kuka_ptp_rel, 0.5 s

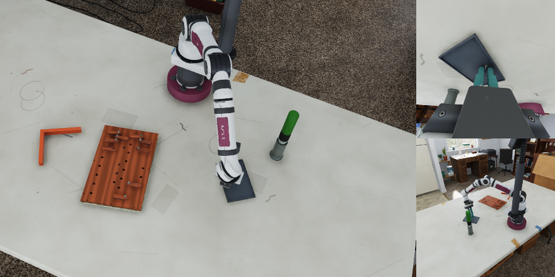R joints -33 64 67 -142 -85 -130, 328 282 19, -42 -1 -91, 2 -100 0, 8. Camera 1062 356 1255, -56 -13 -82, -37 92 11

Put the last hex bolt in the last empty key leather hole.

PTP_REL {A1 -0.01, A2 0.45, A3 -0.30, A4 -0.03, A5 0.09, A6 -0.12}
GRIP(0.9)
